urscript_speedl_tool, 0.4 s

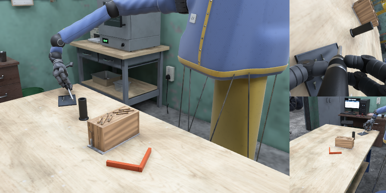R -440 523 1485, 42 47 -77, -23 -77 -60, 16, tips 0 -24 159, 15 18 159, -15 11 160. Base. Camera 593, 0 37 93, 100 0 0

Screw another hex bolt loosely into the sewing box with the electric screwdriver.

speedl(in_tool([0.070, 0.118, -0.060, 0.18, -0.10, 0.01]), a=5)
rq_move(253)
set_thumb([0.000, 0.000, 0.000])
set_index([0.000, 0.000, 0.000])
set_middle([0.000, 0.000, 0.000])
set_base([0.000, 0.000, 0.000])
